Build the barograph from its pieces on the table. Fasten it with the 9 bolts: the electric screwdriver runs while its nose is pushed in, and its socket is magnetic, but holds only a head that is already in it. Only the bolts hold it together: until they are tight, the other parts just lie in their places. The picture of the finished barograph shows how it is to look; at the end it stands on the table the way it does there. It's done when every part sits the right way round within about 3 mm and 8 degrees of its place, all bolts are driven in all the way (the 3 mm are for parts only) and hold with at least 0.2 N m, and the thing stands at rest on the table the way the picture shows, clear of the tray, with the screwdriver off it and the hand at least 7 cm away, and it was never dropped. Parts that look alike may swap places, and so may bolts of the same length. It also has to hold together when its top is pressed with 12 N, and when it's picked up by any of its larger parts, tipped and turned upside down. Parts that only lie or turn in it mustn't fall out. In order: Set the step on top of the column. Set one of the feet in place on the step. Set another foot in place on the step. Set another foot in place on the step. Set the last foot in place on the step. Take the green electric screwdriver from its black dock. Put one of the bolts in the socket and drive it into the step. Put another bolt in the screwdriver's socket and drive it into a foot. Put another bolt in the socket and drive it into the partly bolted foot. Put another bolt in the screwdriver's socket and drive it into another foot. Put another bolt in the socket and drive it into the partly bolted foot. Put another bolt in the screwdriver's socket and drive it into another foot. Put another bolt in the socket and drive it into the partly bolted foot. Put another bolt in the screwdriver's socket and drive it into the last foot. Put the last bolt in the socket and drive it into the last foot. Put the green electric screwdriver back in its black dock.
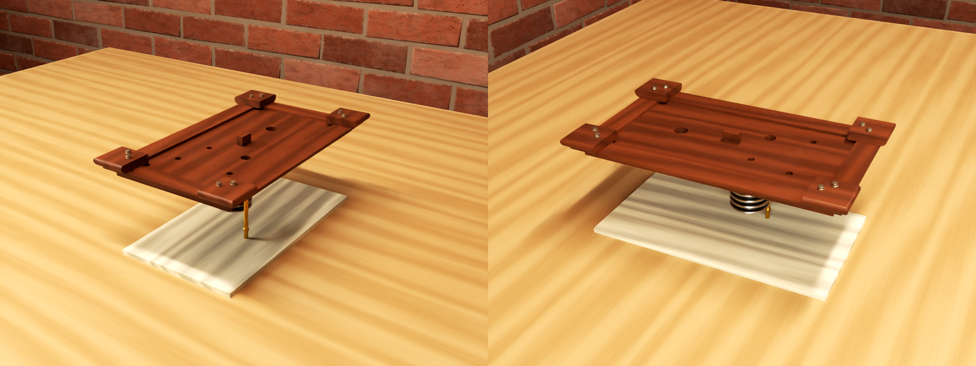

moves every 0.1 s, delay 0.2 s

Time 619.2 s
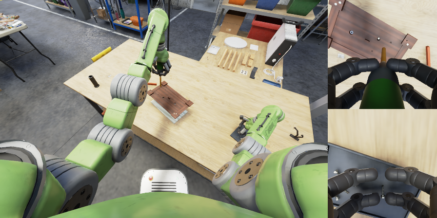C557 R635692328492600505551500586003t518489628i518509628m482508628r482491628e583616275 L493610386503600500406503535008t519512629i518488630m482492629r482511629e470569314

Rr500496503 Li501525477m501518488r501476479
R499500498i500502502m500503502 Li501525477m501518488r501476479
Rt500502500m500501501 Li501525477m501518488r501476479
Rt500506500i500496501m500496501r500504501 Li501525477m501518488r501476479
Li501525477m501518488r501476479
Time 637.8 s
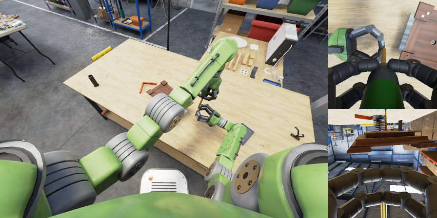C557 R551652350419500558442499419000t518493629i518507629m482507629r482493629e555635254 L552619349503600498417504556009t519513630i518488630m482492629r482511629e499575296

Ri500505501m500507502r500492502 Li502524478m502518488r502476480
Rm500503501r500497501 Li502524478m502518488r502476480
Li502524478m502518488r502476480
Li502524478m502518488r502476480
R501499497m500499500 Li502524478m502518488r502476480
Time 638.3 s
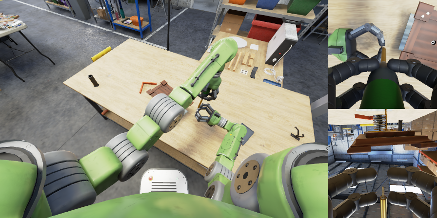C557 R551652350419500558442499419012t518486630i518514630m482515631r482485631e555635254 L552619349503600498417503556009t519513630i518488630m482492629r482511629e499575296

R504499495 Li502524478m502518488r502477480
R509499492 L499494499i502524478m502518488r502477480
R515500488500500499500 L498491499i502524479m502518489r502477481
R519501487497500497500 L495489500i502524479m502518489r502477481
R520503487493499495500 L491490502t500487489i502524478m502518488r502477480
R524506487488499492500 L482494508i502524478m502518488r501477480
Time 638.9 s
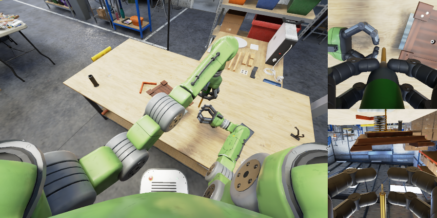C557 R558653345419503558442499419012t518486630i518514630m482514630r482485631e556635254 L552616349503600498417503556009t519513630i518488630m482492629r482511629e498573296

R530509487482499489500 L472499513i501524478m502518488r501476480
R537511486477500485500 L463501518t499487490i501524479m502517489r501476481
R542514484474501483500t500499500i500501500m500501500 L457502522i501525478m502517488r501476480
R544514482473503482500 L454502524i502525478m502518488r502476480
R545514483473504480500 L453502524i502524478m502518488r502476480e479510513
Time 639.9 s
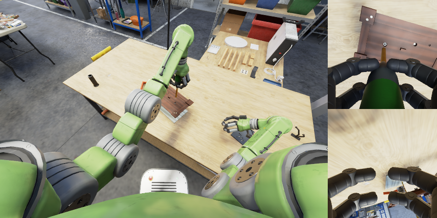C557 R602669327451583527424474441014t518485630i518515630m482515631r482485631e572625263 L510617373503600498417504556008t519512630i518488630m482492629r482511629e477578306

R543515485478509476500e505501514 L452502523i501524478m502518488r501476480
R540515486480509476500 L453501524i501524478m502518488r501476480
R536515486483509477500 L454502523i501524478m502518488r501476480
R529511489487507481500 L460501520i501524478m502518488r501476480
R520509492491504486500 L467501516i501524478m502518488r501476480
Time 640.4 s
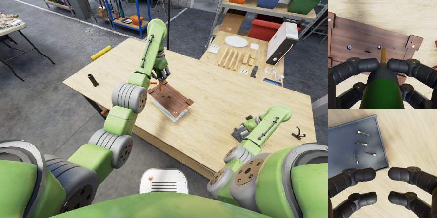C557 R626678318491599495408490463014t518485630i518515630m482515631r482485631e575625269 L485618386503600498417504556008t519513630i518488630m482492629r482511629e466576314

R511510495495502491500 L478503510i501524478m502518488r501476480
R504511497 L488507504i501524479m502518488r501476480
R500508499500500498500 L494509500i501524479m502518488r501476480
R499503500 L498509499i501524479m502518488r501476480
L499505499i501524479m502518488r501476480
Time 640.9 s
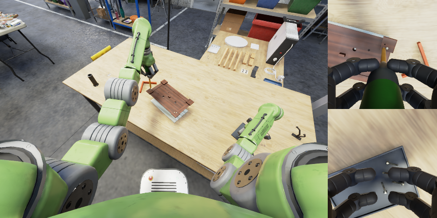C557 R633683316504599486405499468014t518485630i518515630m482515631r482485631e575627270 L474622392503600498417504556008t519513630i518488630m482492629r482511629e461578318

R499499500500500500500 L499501498501500500500i501524479m502518488r501476480
R499499499 Li501524479m502518488r501476480
L500498498i501524479m502518488r501477480
Li501524479m502518488r501477480
Li501524479m502518488r501476480
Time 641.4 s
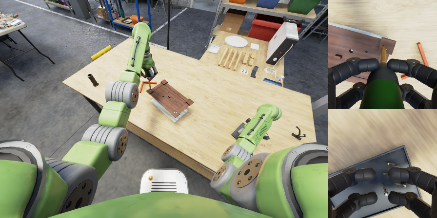C557 R633684316504599486405499468014t518485630i518515630m482515631r482485631e575627270 L474624392503600499417503556008t519513630i518488630m482492629r482511629e461580318

Li501524479m502518488r501476480
Li501524479m502518488r501476480
Li501524479m501518488r501477480
Li501524479m501518488r501477480
Li501524479m501518488r501476480
Li501524479m501518488r501476480
Li501524479m501518488r501477480
Lt500487489i501524479m501518488r501477480
Li501524479m501518488r501477480
Li501524479m501518488r501476480
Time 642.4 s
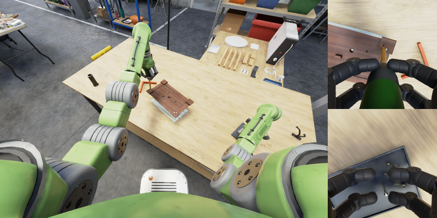C557 R633684316504599486405499468014t518485630i518515630m482515631r482485631e575627270 L474624392503600499417503556008t519512629i518488630m482492629r482511629e461580318

Li501524479m501517488r501476480
Li501524479m501517488r501476480
Li501524479m501517488r501476480
Li501524479m501517488r501476480
Li501524479m501517488r501476480
Li501524479m501517488r501476480
Li501524479m501517488r501476480
Li501524479m501517488r501476480
Li501524479m501517488r501476480
Li501524479m501517488r501476480
Li501524479m501517488r501476480
Li501524479m502517488r501476480
Li501524479m502517488r501476480
Lt499488490i501524479m502517488r501476480
Li501524479m502517488r501476480
Li501524479m502518488r501476480
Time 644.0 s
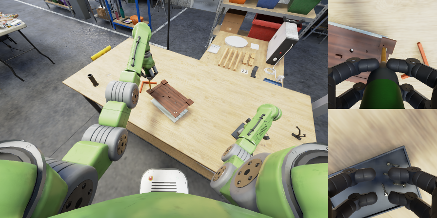C557 R633684316504599486405499468014t518485630i518515630m482515631r482485631e575627270 L474624392503600499417503556008t519512629i518488630m482492629r482511629e461580318

Li501524479m502518488r501476480
Li501524479m502518488r501476480
Li501524479m502518488r501476480
Li501524479m502518488r501476480
Li501524479m502518488r501476480
Li501524479m502518488r501476480
Li501524479m502518488r501476480
Li501524479m501518488r501476480
Li501524479m501518488r501476480
Li501524479m501518488r501476480
Li501524479m501518488r501476480
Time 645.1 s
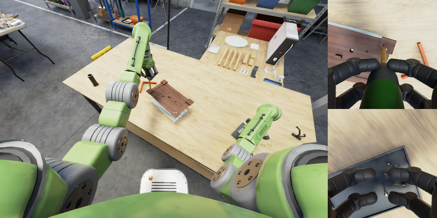C557 R633684316504599486405499468014t518485630i518515630m482515631r482485631e575627270 L474624392503600499417503556008t519512629i518488630m482492629r482511629e461580318

Li501524479m501518488r501476480
Li501524479m501518488r501476480
Li501524479m501518488r501476480
Li501524479m501518488r501476480
Li501524479m501518488r501476480
Li501524479m501518488r501476480
Li501524479m501518488r501476480
Li501524479m501518488r501476480
Li501524479m501518488r501476480
Li501524479m501518488r501476480
Li501524479m501518488r501476480
Li501524479m501518488r501476480
Li501524479m501518488r501476480
Li501524479m501518488r501476480
Li501524479m501518488r501476480
Li501524479m501518488r501476480
Li501524479m501518488r501476480
Li501524479m501518488r501476480
Li501524479m501518488r501476480
Li501524479m501518488r501476480
Li501524479m501518488r501476480
Li501524479m501518488r501476480
Li501524479m501518488r501476480
Li501524479m501518488r501476480
Li501524479m501518488r501476480
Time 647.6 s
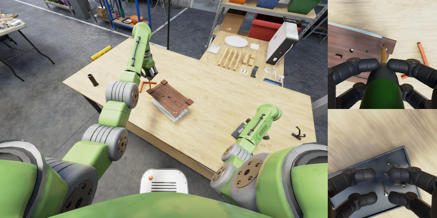C557 R633684316504599486405499468014t518485630i518515630m482515631r482485631e575627270 L474624392503600499417503556008t519512629i518488630m482492629r482511629e461580318

Li501524479m501518488r501476480
Li501524479m501518488r501476480
Li501524479m501518488r501476480
Li501524479m501518488r501476480
Li501524479m501518488r501476480
Li501524479m501518488r501476480
Li501524479m501518488r501476480
Li501524479m501518488r501476480
Li501524479m501518488r501476480
Li501524479m501518488r501476480
Li501524479m501518488r501476480
Li501524479m501518488r501476480
Li501524479m501518488r501476480
Li501524479m501518488r501476480
Li501524479m501518488r501476480
Li501524479m501518488r501476480
Li501524479m501518488r501476480
Li501524479m501518488r501476480
Li501524479m501518488r501476480
Li501524479m501518488r501476480
Li501524479m501518488r501476480
Li501524479m501518488r501476480
Li501524479m501518488r501476480
Li501524479m501518488r501476480
Li501524479m501518488r501476480
Li501524479m501518488r501476480
Li501524479m501518488r501476480
Li501524480m501518488r501476480
Li501524480m501518488r501476480
Li501524480m501518488r501476480
Li501524480m501518488r501476480
Li501524480m501518488r501476480
Li501524480m501518488r501476480
L498499497i501524480m501518488r501476480
L498501496i501524480m501518488r501476480
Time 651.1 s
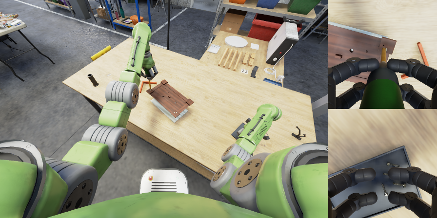C557 R633684316504599486405499468014t518485630i518515630m482515631r482485631e575627270 L474624392503600499417503556008t519512629i518488630m482492629r482511629e461580318

L498501496i501524480m501518488r501476480
L499501497i501524480m501518488r501476480
Li501524480m501518488r501476480
L499500498i501524480m501518488r501476480
L499500498i501524480m501518488r501476480
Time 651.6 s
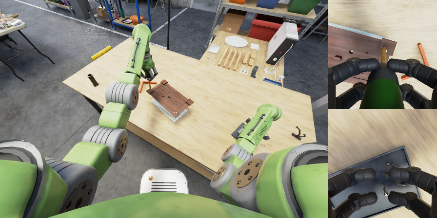C557 R633684316504599486405499468014t518485630i518515630m482515631r482485631e575627270 L474625392503600499417503556008t519513629i518488630m482492629r482511629e461581317

L498500498i501524480m501518488r501476480
Li501524480m501518488r501476480
L497498498i501524480m501518488r501476480
L498498497i501524480m501518488r501476480
L499499497i501524480m501518488r501476480
